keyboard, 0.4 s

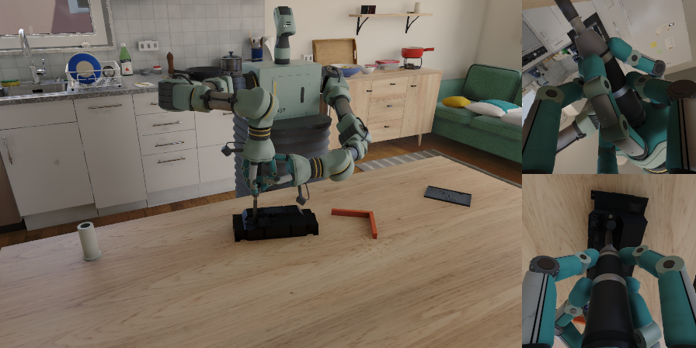R -15 468 955, -5 100 2, 25 0 97, 23, tips 0 -20 146, 19 9 145, -16 8 145. L -11 434 964, -99 5 -16, 16 2 -99, 23, tips 0 28 146, 10 -11 142, -10 -11 142. Base. Camera 625, 0 41 91, 100 1 0

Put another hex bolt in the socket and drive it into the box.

R> f4 x15 thumb 0 0 1 L> f4 x15 thumb 0 -1 -1 index 3 0 1 middle -3 1 1
